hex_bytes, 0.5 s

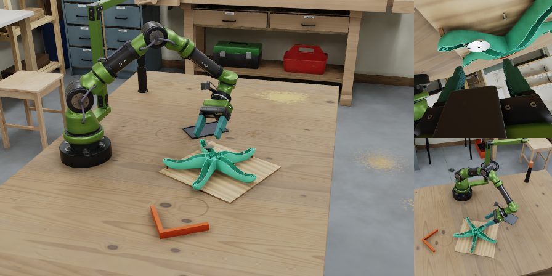R -3 724 1529, -33 59 -73, 85 -16 -51, 70. Camera 809, 0 44 90, 100 1 0

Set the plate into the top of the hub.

8067F580380E7FA82A527
